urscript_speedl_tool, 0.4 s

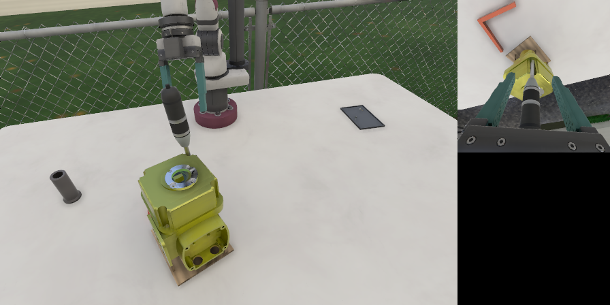R -101 285 487, 5 92 -40, 98 -12 -15, 62. Camera 561, -2 65 76, 100 4 0

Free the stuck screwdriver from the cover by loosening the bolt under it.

speedl(in_tool([-0.036, 0.002, 0.019, 0.03, -0.11, -0.14]), a=5)
rq_move(58)
